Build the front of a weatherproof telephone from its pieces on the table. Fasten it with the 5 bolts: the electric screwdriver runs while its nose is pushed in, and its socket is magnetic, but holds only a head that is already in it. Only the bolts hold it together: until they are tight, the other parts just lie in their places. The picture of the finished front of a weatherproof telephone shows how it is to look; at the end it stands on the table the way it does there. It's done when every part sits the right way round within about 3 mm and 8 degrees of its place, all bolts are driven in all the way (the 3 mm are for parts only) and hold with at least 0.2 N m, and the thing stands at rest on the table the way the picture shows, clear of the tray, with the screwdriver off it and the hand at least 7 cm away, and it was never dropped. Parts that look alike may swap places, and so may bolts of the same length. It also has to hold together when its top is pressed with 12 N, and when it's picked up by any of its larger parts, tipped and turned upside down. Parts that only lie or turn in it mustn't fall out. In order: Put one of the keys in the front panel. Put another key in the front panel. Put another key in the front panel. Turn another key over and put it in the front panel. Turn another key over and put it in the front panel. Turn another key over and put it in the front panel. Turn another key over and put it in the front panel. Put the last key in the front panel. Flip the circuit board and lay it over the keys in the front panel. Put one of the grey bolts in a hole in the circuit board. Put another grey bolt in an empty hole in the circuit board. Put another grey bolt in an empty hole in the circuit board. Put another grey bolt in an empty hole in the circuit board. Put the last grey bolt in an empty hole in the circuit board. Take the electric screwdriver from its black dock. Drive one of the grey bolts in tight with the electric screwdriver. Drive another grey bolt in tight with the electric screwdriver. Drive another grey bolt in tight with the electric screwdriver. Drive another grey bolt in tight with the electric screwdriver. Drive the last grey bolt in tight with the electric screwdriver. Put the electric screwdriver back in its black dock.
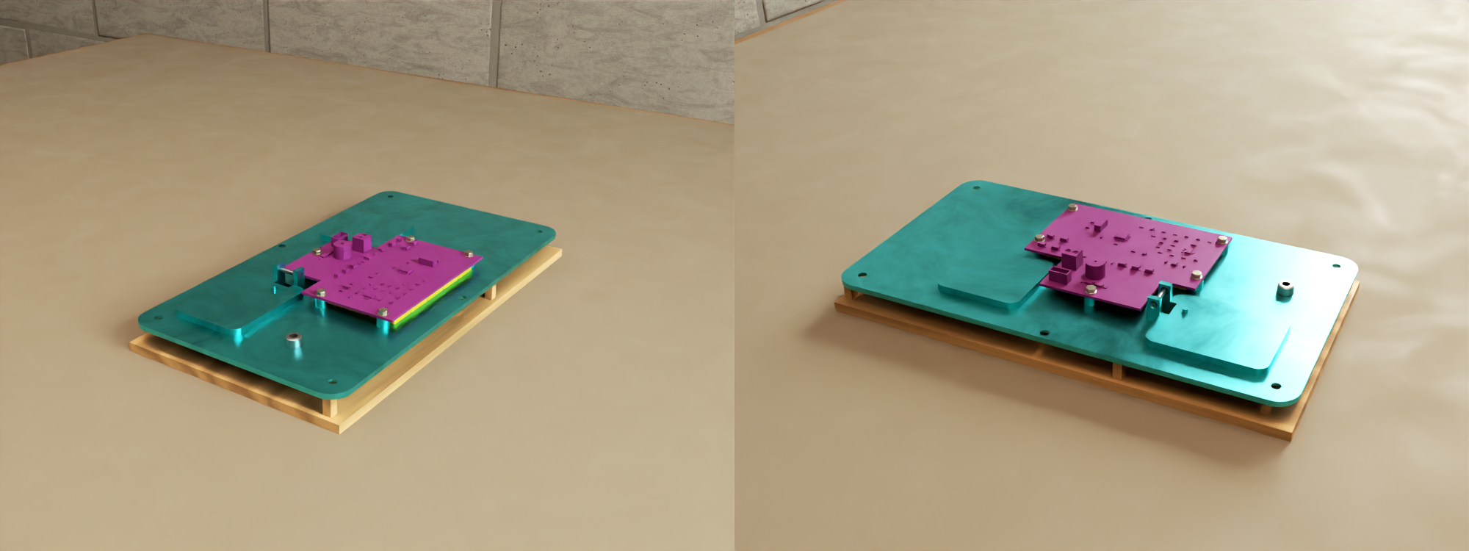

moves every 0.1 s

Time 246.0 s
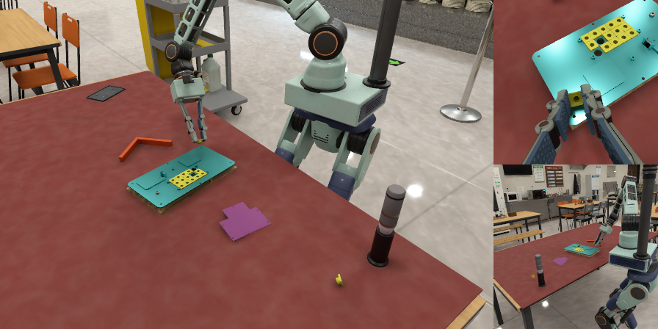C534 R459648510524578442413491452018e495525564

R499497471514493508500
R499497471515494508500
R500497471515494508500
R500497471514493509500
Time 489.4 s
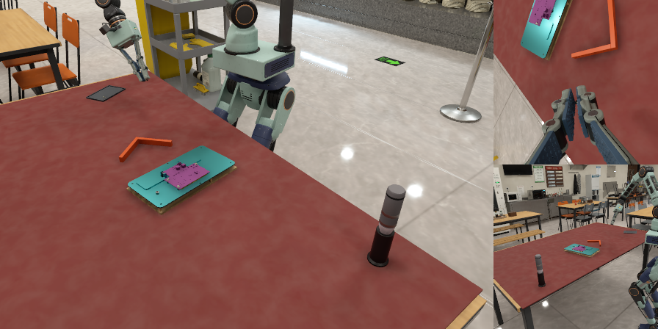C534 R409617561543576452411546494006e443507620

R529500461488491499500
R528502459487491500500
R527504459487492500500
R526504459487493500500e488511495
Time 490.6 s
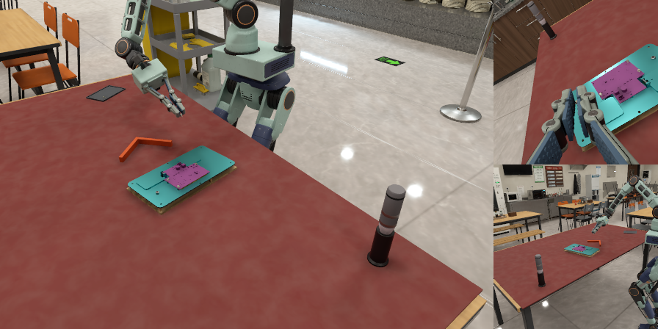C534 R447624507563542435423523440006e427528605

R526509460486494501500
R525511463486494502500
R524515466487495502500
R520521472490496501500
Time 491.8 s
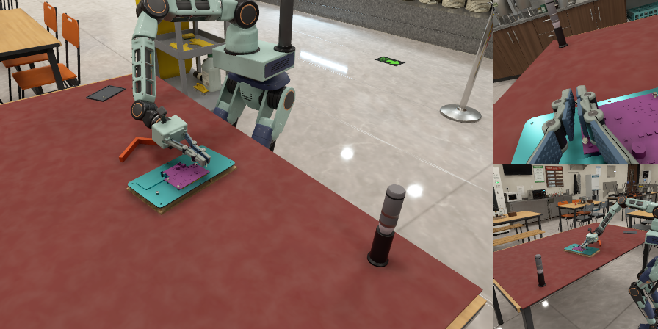C534 R465651481573523435433500426006e420569584

hold
hold
hold
hold
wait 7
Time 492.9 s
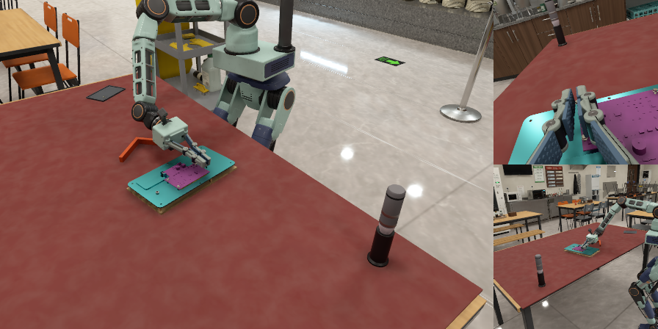C534 R465652481572523435433500426006e420569584

R500502499
R499504499
R499505499
R500505499
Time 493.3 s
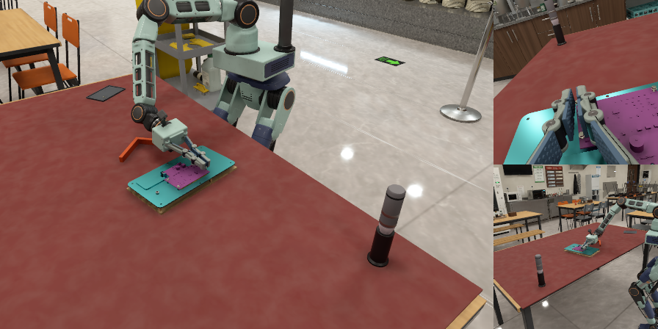C534 R465653480572523435433500426006e420570584

R501504500
R501503500
R500502500
R500502499
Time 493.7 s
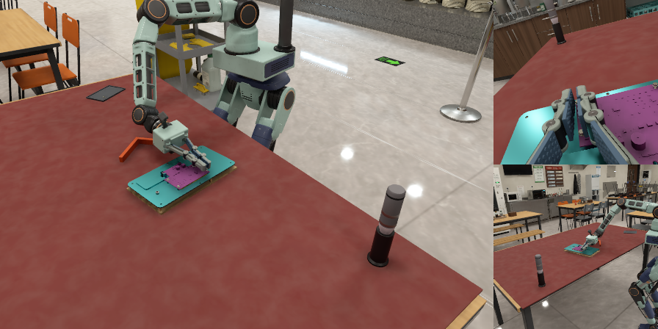C534 R465654480572523435433500426006e420571583

hold
hold
hold
hold
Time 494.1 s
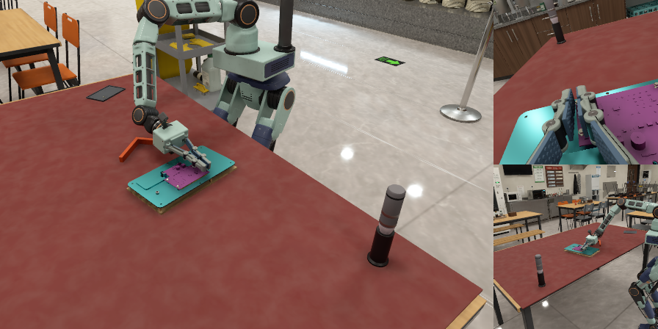C534 R465655480572523435433500426006e420572583

hold
hold
hold
hold
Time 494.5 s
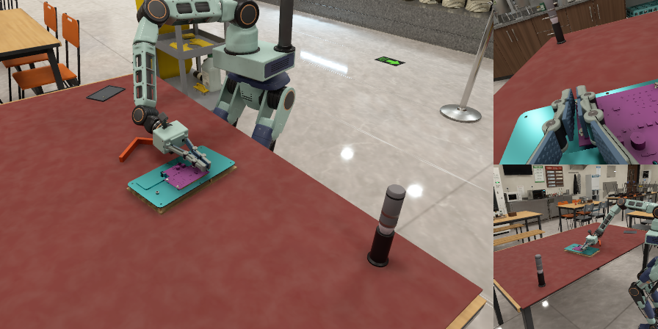C534 R465655480572523435433500426006e420572583

hold
hold
hold
R500501501
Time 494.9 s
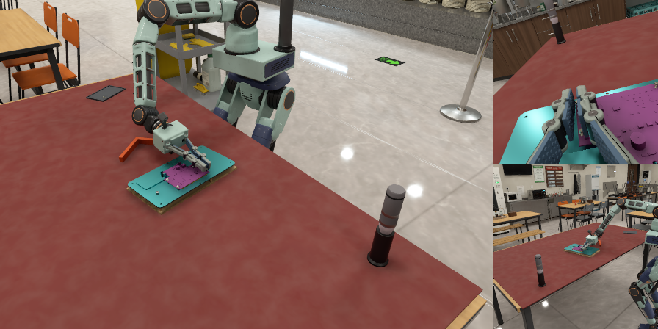C534 R465655480572523435433500426006e420572583

hold
hold
R501500500500500500514
R501500500500500500506
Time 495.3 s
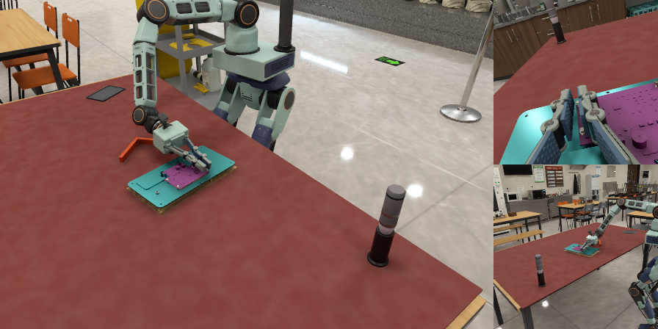C534 R465655480572523435433500426016e420572583

hold
hold
R500499500
R500493501
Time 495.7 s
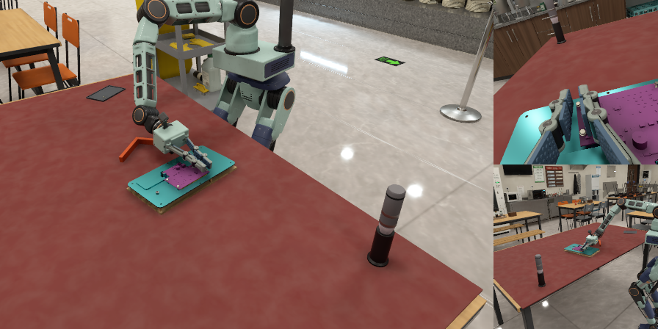C534 R465654480572523435433500426012e420572583

R500487501
R500485500
R500487499
hold
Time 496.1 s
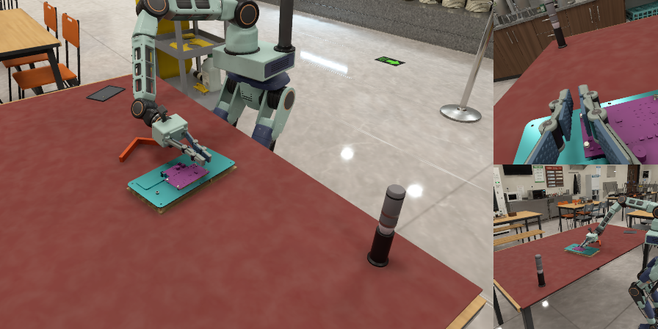C534 R465649480572524435433500426012e420567584

R501498500
hold
hold
hold
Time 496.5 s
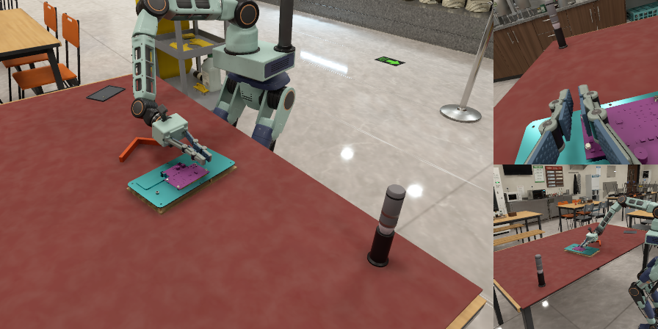C534 R465648480572523435433500426012e420566584

hold
hold
hold
hold
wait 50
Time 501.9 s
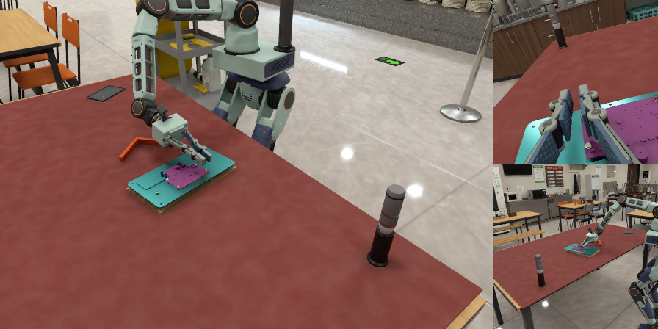C534 R465649480572523435433500426012e420566584

R496500504499498503500
R491501509497496506500
R486501515494494509500
R482500521493492511500
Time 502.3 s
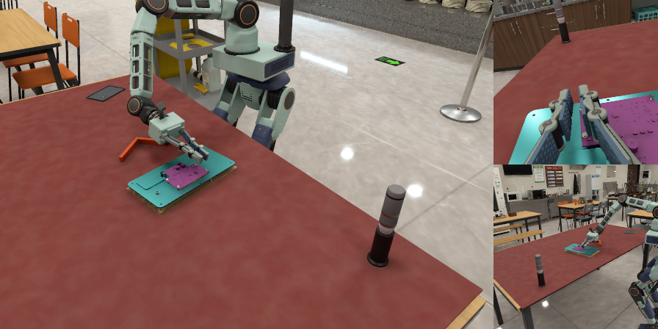C534 R462649484574526438438491422012e420565586

R480500523493491512500
R480501522492490513500
R479501522492490513500
R480501523492490513500
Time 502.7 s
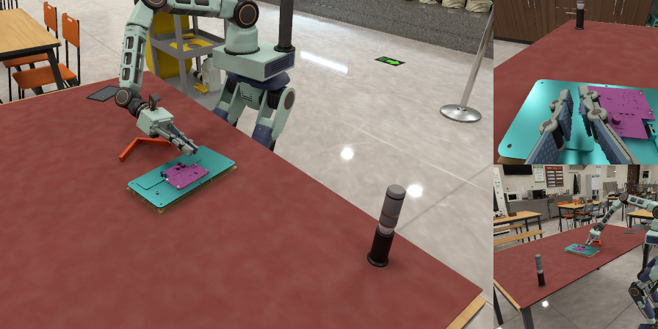C534 R453649494576534445453470417012e418560590

R480501524492490513500
R478501524493490513500
R478499523493490513500
R479498522492490513500
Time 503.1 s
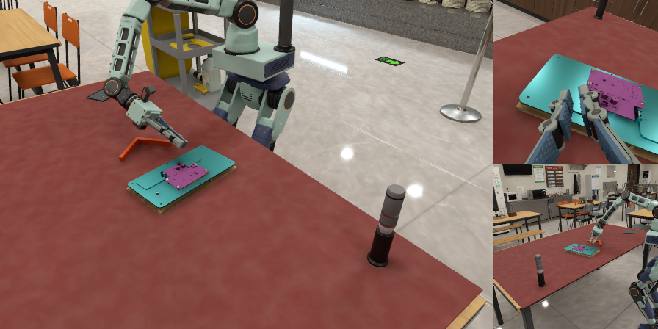C534 R444649505576543451473453416012e417556594

R479499524492490513500
R480499525492490513500
R480499525492491513500
R479499524492491513500
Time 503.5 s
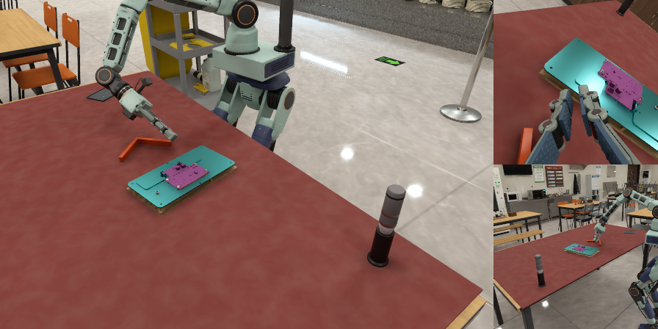C534 R435648516573552456496439421012e416550600

R479500523493490513500
R478499523493490513500
R479499525493490513500
R481500527492490514500
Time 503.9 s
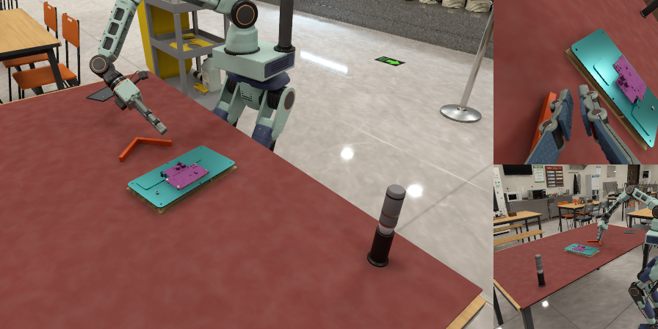C534 R426648527568562460520432430012e416545606

R481501526492490513500
R480500523492490513500
R480500522493490513500
R480500522493489512500
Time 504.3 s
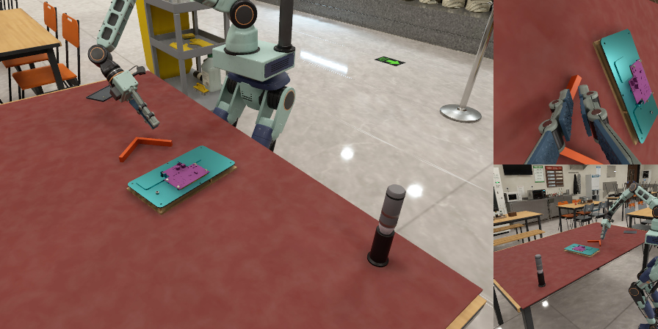C534 R417648538560570461544430443012e416540614

R480501523493488511500
R479501524494488512500
R478499525494488512500
R478499526494487511500
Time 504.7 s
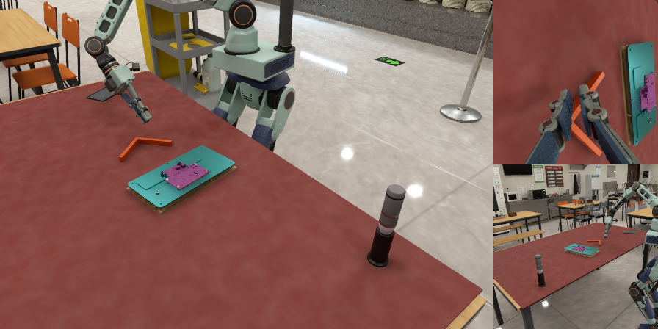C534 R408648548554576464565435460012e416537620

R477500527494486510500
R479500525495486510500
R479501524495486510500
R478502524496485509500
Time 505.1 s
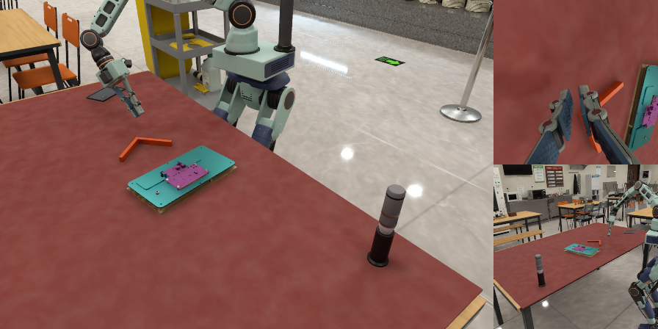C534 R399648560549581468581444482012e416537625

R478503525497485509500
R479503525497485509500
R479502525497484508500
R480502524498484507500
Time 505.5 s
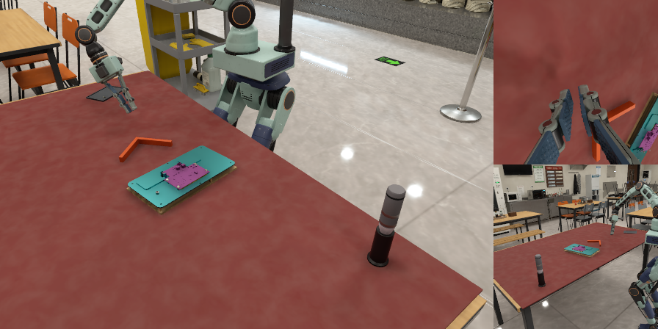C534 R389649572545586474589455505012e414539629

R480501523498484508500
R480500523498483508516
R481500523499484507500
R481501523499484507500
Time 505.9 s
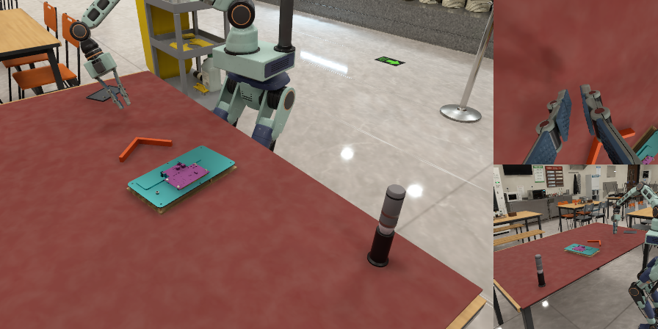C534 R380650582541590483589465529025e414540631

R481500523499484507500e498503508
R480499523499483507500
R479500524499483508500
R480500523499484508500
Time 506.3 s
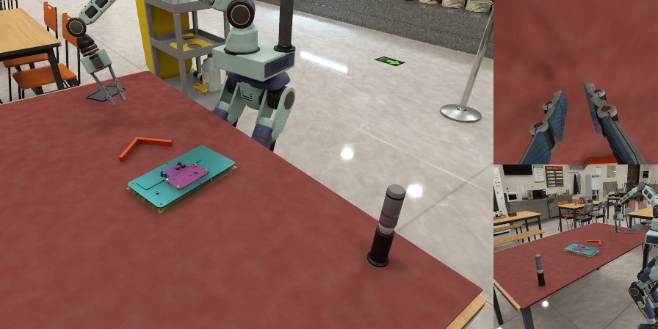C534 R371650593534594490582476552028e413541635

R481500523499484507500
R481501523499483507500
R481503523499483507500
R481502522499484507500
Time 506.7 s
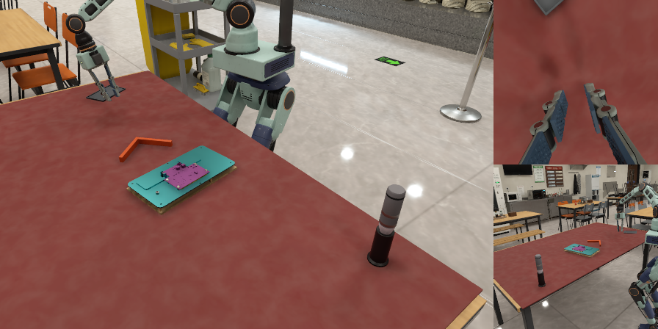C534 R362650603526597496568485572028e413541638

R480501523499484508500
R480499524499484508500
R481500525499483507500
R482501526499483507500
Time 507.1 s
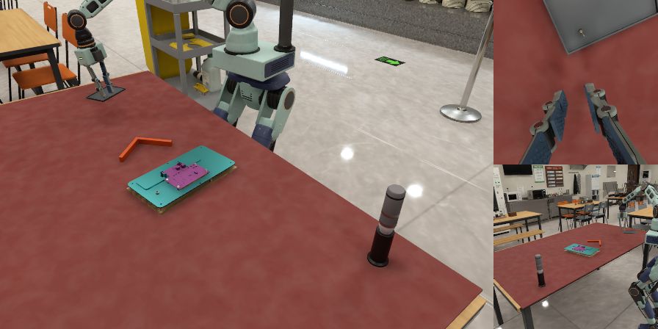C534 R353651614516599499549493587028e414541643

R482502524499484507500
R481501524499484508500
R481503525499484508500
R482504525498484507500
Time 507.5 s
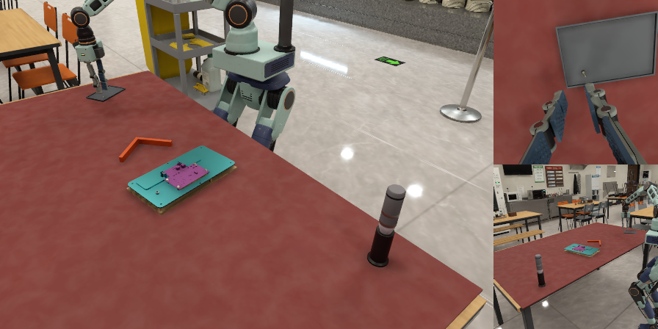C534 R345651624505600500526499596028e415541649

R486510518499488505500
R492518508500494503500
R497516501
hold
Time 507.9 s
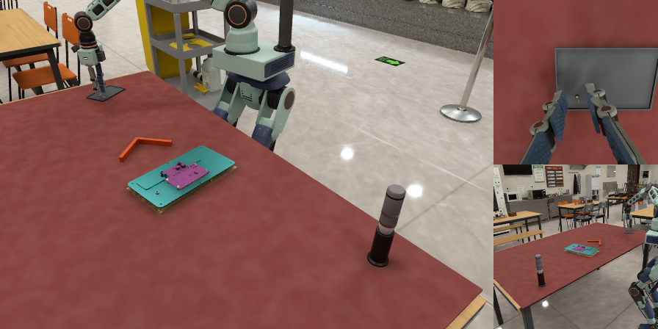C534 R341657629500600499515501599028e414544653

R500500500
hold
hold
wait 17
R500500500500500500483
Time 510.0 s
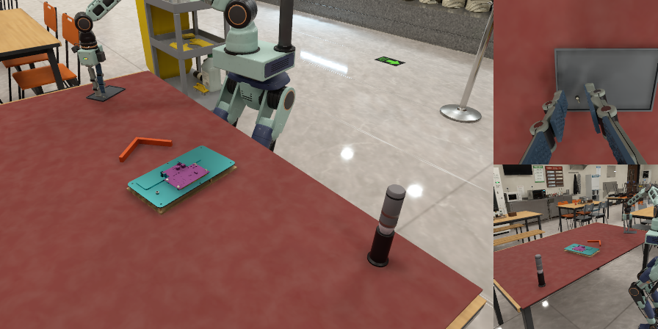C534 R341657629500600499515501599028e414544653

hold
R500501501500499500500
R500501501501498500500
R500501500501498500500
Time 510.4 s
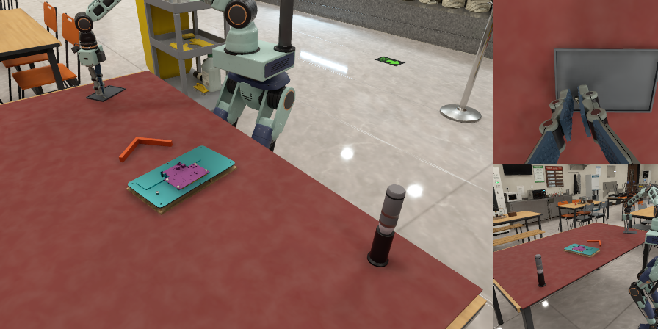C534 R341658630500600500514500599011e413544653

R500501499500498500500
R500501499500498500500
R500501500501498500500
R500501499
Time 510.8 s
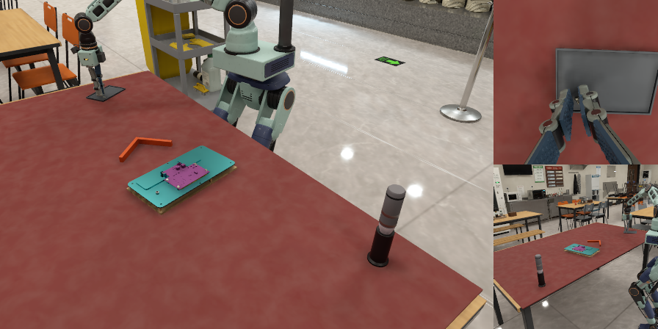C534 R341658629500600501511499599011e413545652

R500501499501499500500
R500501500501498500500
R500502500
R500502500500498500500
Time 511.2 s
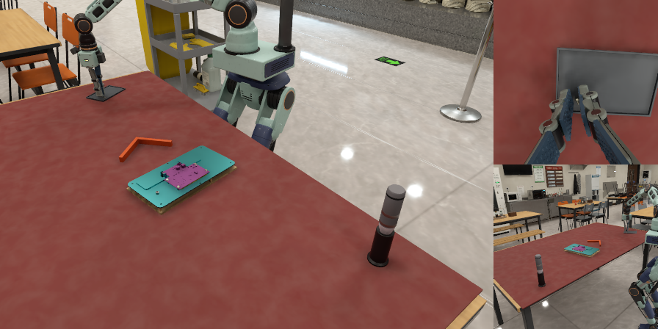C534 R341659629500600502509498600011e413545651

R500502499
R500503499501499500500
R500504499
R499504500
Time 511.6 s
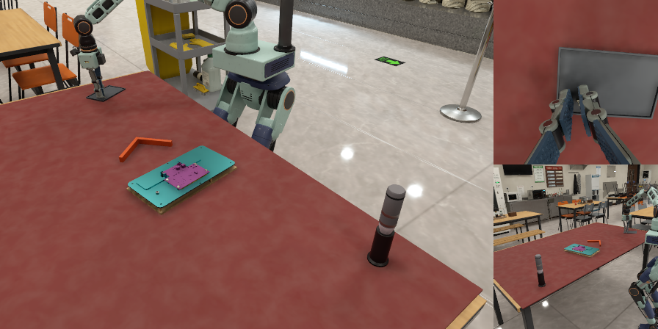C534 R341660628500600503507497600011e412546651

R500503501
R501503501
R501504500
R500504500
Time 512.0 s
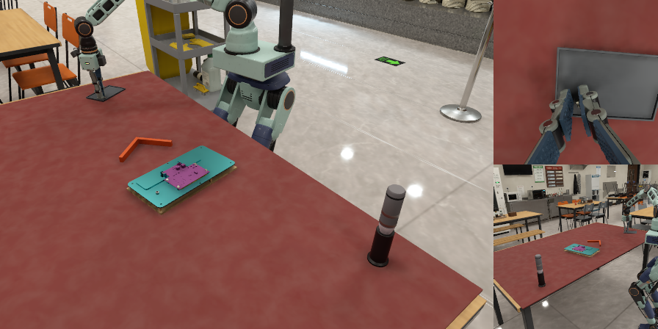C534 R341661629500600503507497600011e412546651

R500500500
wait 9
R500500500500500500489
hold
hold
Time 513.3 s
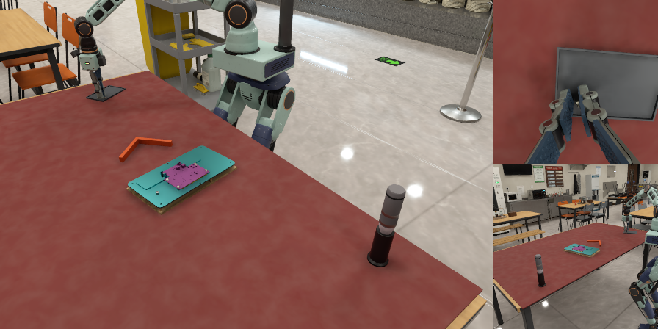C534 R341661629500600503507497600011e412546651

hold
hold
hold
hold
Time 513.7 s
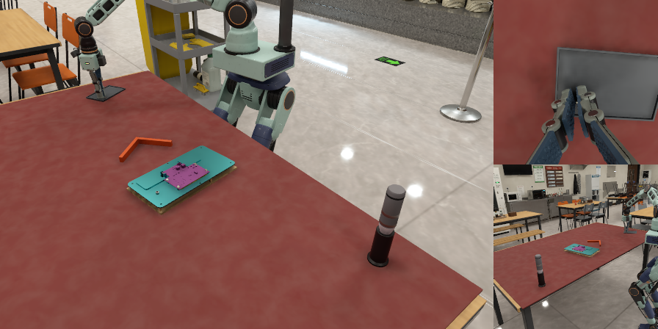C534 R341661629500600503507497600006e412546651

hold
hold
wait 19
R500497500500501500500
R500494500500504500500
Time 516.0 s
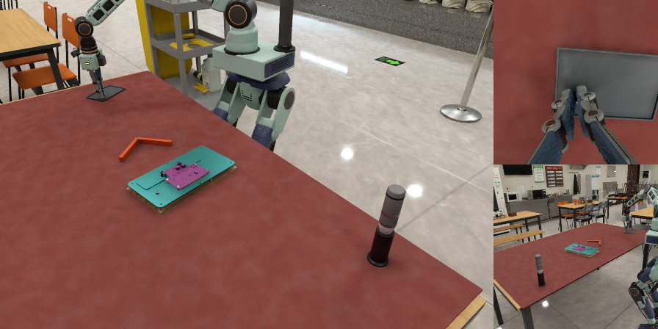C534 R341661629500600503507497600006e412546651

R501494500500507499500
R501497500500509499500
R501500500500511500500
R501500500500512500500
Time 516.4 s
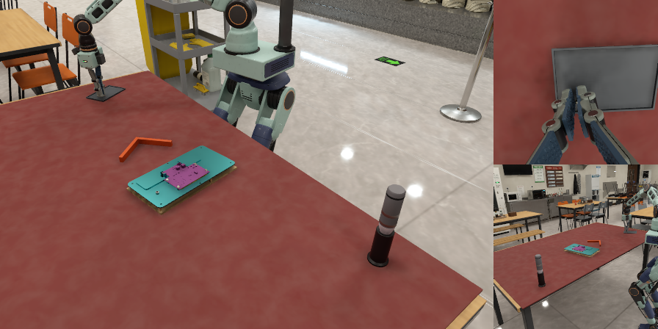C534 R341659629501600502521497598006e413545650

R500500501500511500500
R500500501500511500500
R500500500500511500500
R500499500500512500500
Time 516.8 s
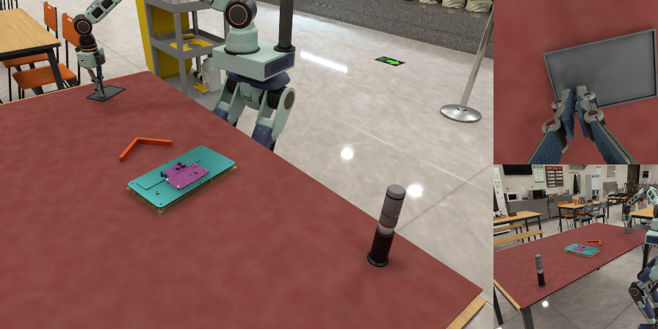C534 R342659629501600502537498593006e413545649

R500500500500512500500
R500500500500511500500
R500500500500511500500
R501499501500511500500
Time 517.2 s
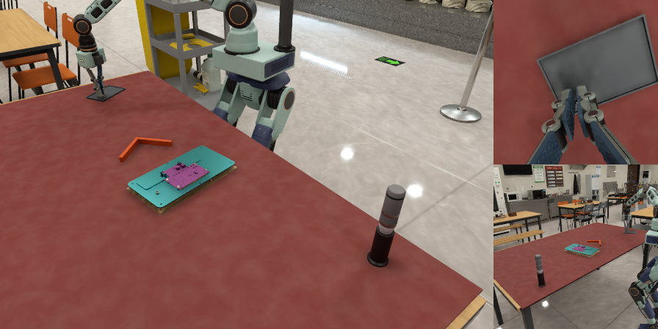C534 R342659629501600502553498585006e413544648

R501500501500511500500
R500500500500511500500
R500500500500512500500
R500500501500512500500
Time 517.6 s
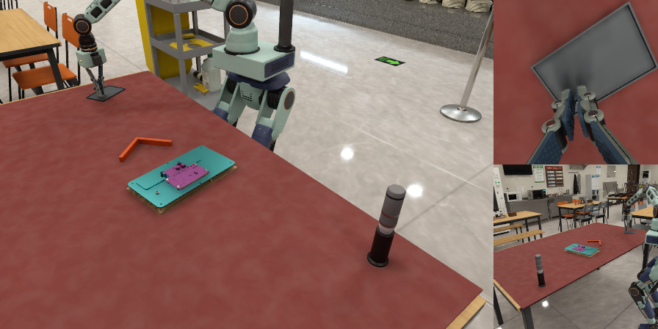C534 R342659629502600502567498574006e413544647

R501500501500511500500
R501500501500511500500
R500500500500511500500
R500500500500511500500
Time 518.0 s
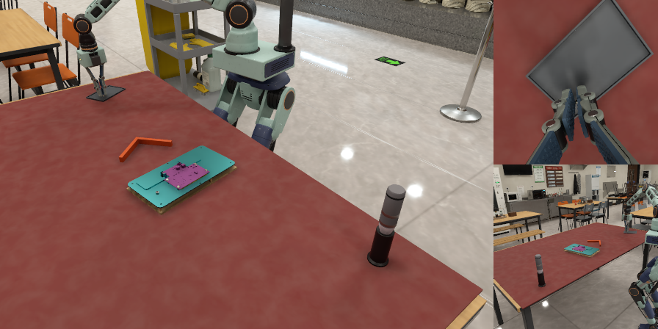C534 R343659630502600501579498561006e413543646

R500501501500512500500
R500501500500512500500
R500500500500511500500
R501500501500511500500
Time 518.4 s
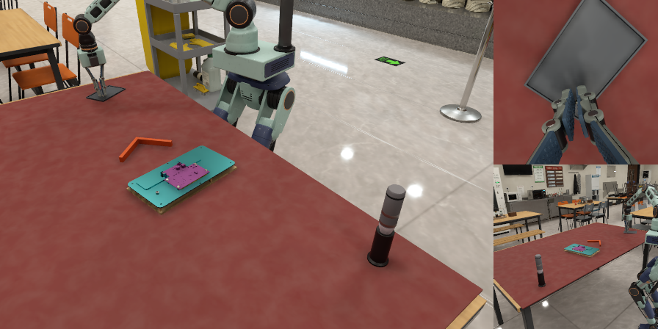C534 R343659630502600501589498546006e413543645

R501500501500511500500
R500500500500511500500
R500500500500512500500
R500500500500512500500
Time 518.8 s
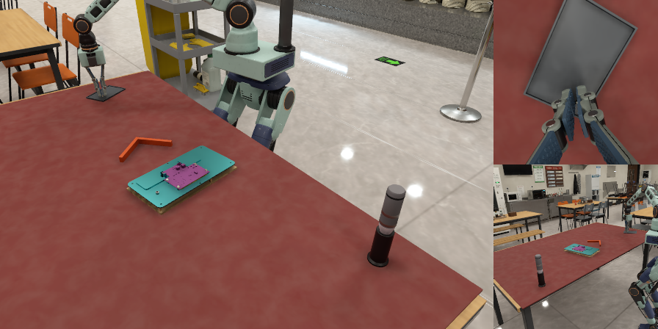C534 R343659630502600500596498529006e413543644

R501500500500511500500
R501500500500511500500
R500500500500511500500
R500500500500511500500
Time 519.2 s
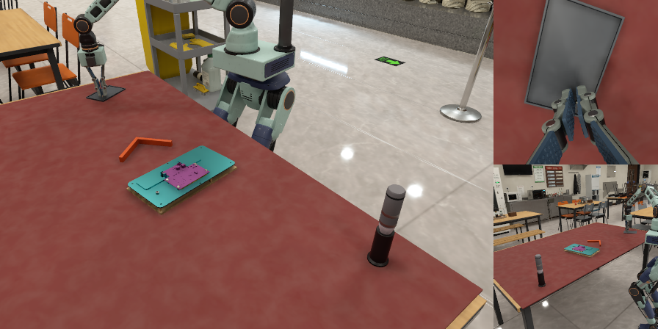C534 R343659630502600500599498513006e413542643

R500500500500512500500
R500500501500512500500
R500500501500511500500
R500500500500511500500
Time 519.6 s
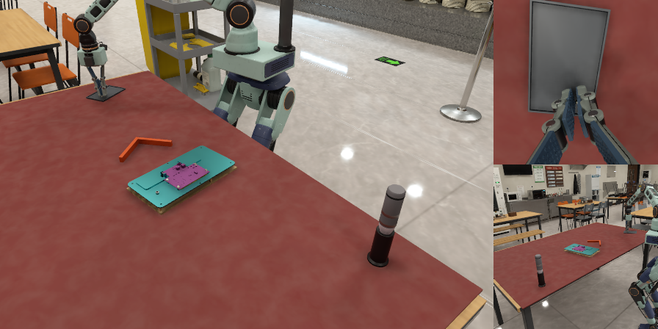C534 R344659630502600500600498495006e413542642

R500500500500511500500
R501500501500512500500
R501500501500512500500
R501500501500511500500
